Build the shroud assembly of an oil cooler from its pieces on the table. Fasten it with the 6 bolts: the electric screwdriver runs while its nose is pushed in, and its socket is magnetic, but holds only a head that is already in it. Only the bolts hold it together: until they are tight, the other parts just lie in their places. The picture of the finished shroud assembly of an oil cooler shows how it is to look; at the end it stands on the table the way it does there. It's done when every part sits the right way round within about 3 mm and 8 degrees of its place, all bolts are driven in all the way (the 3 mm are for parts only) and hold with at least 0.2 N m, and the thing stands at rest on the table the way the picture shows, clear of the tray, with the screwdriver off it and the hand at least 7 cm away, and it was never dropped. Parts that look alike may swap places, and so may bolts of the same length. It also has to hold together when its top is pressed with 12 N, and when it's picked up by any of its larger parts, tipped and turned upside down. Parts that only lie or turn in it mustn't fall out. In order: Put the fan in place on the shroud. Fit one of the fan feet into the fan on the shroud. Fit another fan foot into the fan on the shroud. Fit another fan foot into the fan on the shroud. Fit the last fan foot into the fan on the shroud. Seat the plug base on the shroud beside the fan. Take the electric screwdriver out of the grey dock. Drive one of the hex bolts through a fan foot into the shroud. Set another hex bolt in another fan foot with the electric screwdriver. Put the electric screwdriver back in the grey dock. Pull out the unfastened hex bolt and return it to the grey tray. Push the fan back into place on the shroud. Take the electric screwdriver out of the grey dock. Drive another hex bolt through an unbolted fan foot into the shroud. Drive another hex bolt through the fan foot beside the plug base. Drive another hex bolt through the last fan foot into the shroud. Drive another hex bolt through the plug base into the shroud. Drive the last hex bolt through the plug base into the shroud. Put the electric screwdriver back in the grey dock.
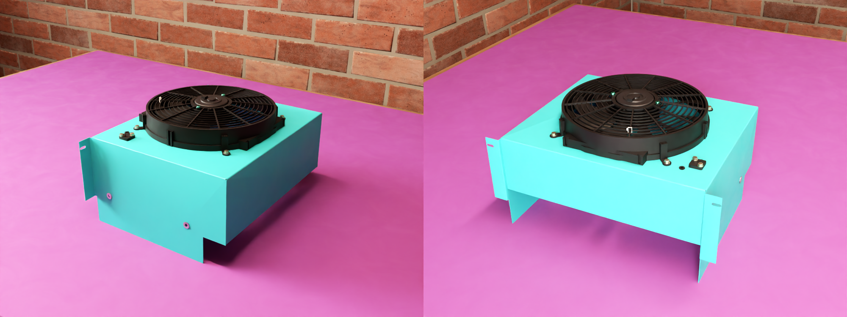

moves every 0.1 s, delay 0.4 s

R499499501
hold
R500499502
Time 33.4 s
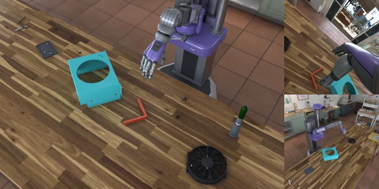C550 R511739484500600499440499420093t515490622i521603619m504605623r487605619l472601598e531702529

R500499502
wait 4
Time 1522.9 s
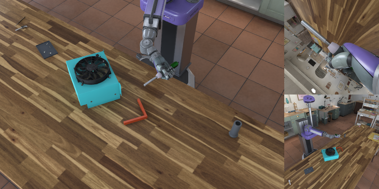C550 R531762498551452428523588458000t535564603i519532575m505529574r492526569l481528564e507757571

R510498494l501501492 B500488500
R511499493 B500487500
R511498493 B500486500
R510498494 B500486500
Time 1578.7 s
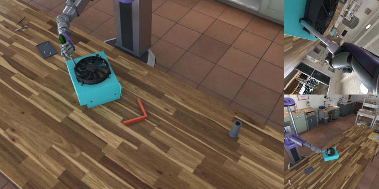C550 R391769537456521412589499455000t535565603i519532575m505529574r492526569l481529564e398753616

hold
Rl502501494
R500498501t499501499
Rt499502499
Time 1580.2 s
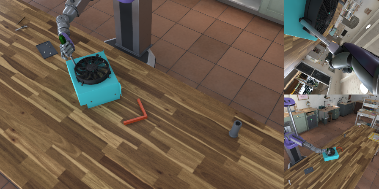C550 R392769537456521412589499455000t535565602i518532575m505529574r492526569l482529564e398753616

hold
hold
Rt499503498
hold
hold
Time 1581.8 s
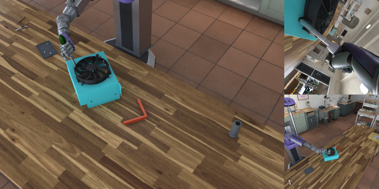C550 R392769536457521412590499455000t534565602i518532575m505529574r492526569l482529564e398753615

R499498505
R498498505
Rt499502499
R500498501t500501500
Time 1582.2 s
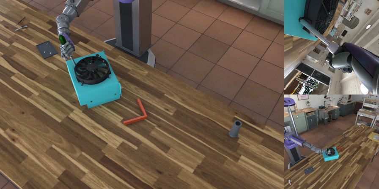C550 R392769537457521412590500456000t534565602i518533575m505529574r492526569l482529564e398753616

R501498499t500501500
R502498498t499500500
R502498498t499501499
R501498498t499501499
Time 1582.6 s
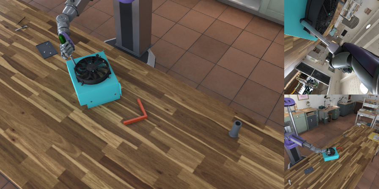C550 R391769537456521412589499455000t534565602i518533575m505529574r492526569l481529564e398753616

R500498500
R499497503t499502499
R498497505
R498497505
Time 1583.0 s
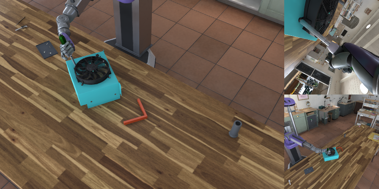C550 R392769536456521412589499455000t535564602i518532575m505529574r492526569l482529564e398753615

R498498505
R499498505l502500494
Rt499501499
R500498501
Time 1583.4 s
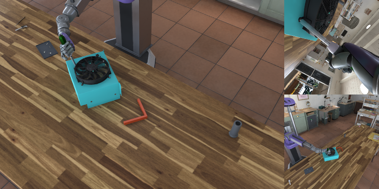C550 R391769537457521412590499455000t535564602i518532575m505529574r492526569l482529564e398752616

R501498499
R501498499
hold
hold
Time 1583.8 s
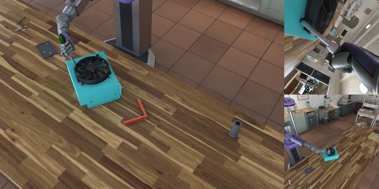C550 R391769538456520412589499455000t535564602i518532575m505529574r492526569l482529564e398753617

hold
Rt499502500
hold
hold
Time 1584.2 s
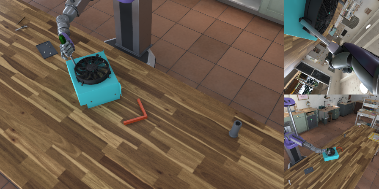C550 R391769537456521412589499455000t535564602i518532575m505529574r492526569l482529564e398753616

hold
hold
Rt498503498
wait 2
Rl502501494
Rt499503498
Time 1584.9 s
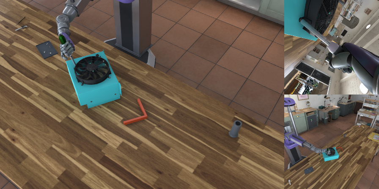C550 R391769537456521412589499455000t535565602i518532575m505529574r492526569l482529564e398753616

hold
hold
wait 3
Rt498503498
hold
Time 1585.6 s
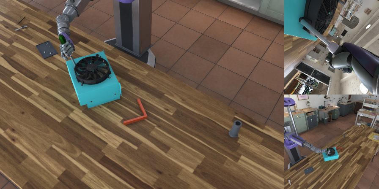C550 R391769537456521412589499455000t535565602i518532575m505529574r492526569l482529564e398753616

hold
hold
hold
hold
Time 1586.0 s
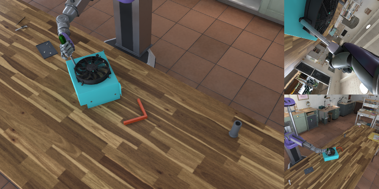C550 R391769537456521412589499455000t534565602i518532575m505529574r492526569l482529564e398753616

hold
hold
Rl502501493
hold
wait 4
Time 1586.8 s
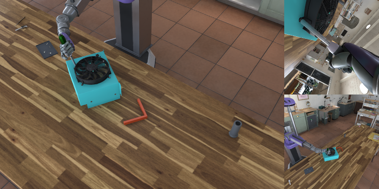C550 R391769537456521412589499455000t534565602i518532575m505529574r492526569l482529564e398753616

hold
Rt499503499
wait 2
Rt499503498
hold
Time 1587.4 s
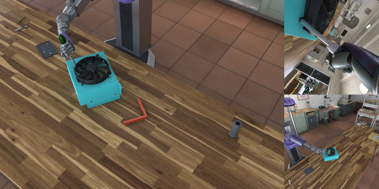C550 R391769537456521412589499455000t534565602i518532575m505529574r492526569l482529564e398753616

Rl502501494
hold
hold
hold
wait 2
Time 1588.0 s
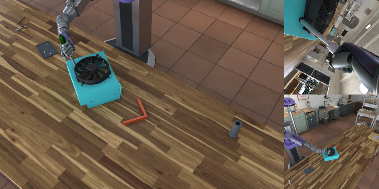C550 R391769537456521412589499455000t535566602i518533575m505529574r492526569l482529564e398753616

hold
Rl502500494
hold
hold
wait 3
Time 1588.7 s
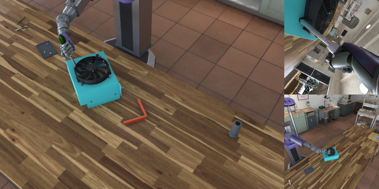C550 R391769537456521412589499455000t535566602i518533575m505529574r492526569l482529564e398753616

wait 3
R500498501
R501498500t498502498
R501498499
R501498499
hold
R500498502
R499498504
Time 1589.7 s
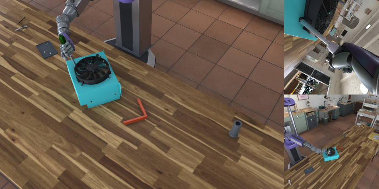C550 R392769536457521412590499455000t534565601i518533575m505529574r492526569l482529564e398752615

R498498506
R498498506
R498498506
Rt500501500
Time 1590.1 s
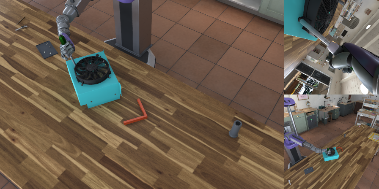C550 R392769536457521412590500456000t534565601i518532575m505529574r492526569l482529564e398752615

R500498501t500500501
R501498499
R502498498
R502498497l502501494
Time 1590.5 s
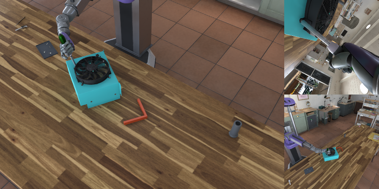C550 R391769538456521412589499455000t534565601i518532575m505529574r492526569l482529564e397753617

R501498497
hold
R500498503t499502499l502501493
R499498505
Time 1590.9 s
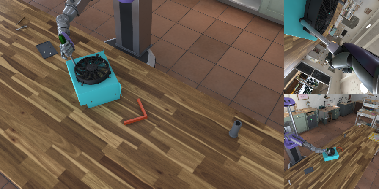C550 R392769537456521412589499455000t535564603i518532575m505529574r492526569l482529564e398752615

R498498505t499502498
R498498505
R499498506t499503498
Rt499501500
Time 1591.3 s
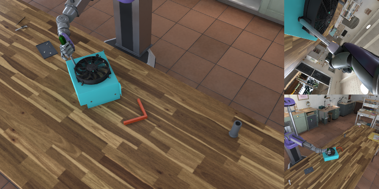C550 R392769536457521412590500456000t535564603i518532575m505529574r492526569l482529564e398752615

R500498501
R501498498
R501498498
R502498498l502500493
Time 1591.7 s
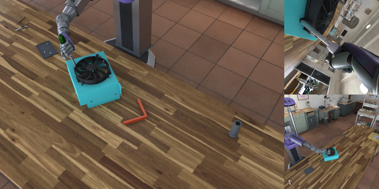C550 R391769538456521412589499455000t535565601i518532575m505529574r492526569l481529564e398753617

R501498498
R501498499
R499498502
R499498504t499502499
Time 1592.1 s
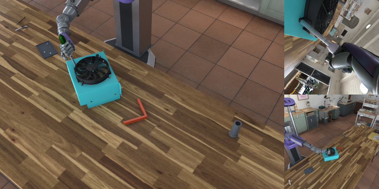C550 R392769537456521412589499455000t535564602i518532575m505529574r492526569l482529564e398752615

R498498506
R498498506l502500494
R498498505
R499498504
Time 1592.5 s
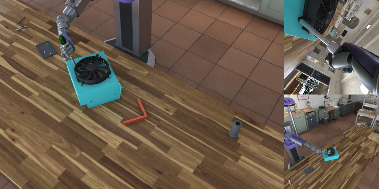C550 R392769536457521412590500456000t535564602i518532575m505529574r492526569l482529564e398752615

R500498501t499501499
R501498499
R501498499
hold
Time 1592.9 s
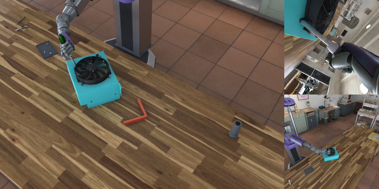C550 R391769537456521412589499455000t535565602i518532575m505529574r492526569l482529564e397753617

R500498501
hold
hold
Rt499502500
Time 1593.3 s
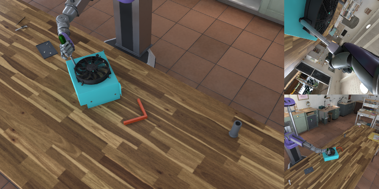C550 R391769537456521412589499455000t535564602i518532575m505529574r492526569l482529564e398752616

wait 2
Rl502501494
hold
Rt499503498
hold
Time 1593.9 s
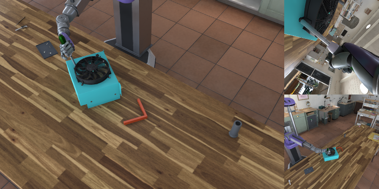C550 R391769537457521412589499455000t535564603i518532575m505529574r492526569l482529564e398752616

hold
Rt498503498
hold
hold
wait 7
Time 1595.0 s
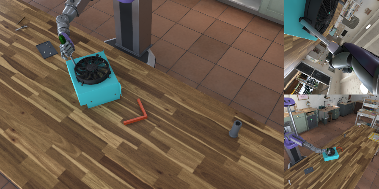C550 R391769537457521412590499455000t534565602i518532575m505529574r492526569l482529564e398752616

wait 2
R500498501t498503498
R501498500
R501498499
R501498499t499503498
hold
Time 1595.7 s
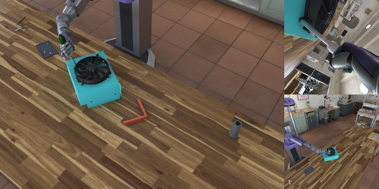C550 R391769537457521412590499455000t534565602i518532575m505529574r492526569l482529564e398752616

R500498502
R499498504
R498498506
R498498506
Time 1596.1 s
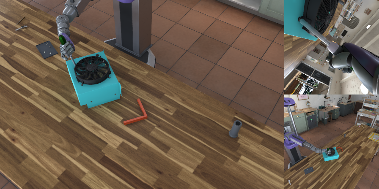C550 R392769536457521412590500456000t534565602i518532575m505529574r492526569l482529564e398752615

R499498505l502500493
R499498504t499501500
R500498502t499500500
R501498499t500500501
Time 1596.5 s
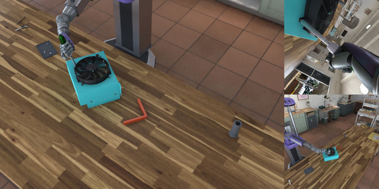C550 R391769537457521412590499456000t534566601i518532575m505529574r492526569l482529564e397752616

R502498497t500501500
R502498497
R501498498l502501494
hold
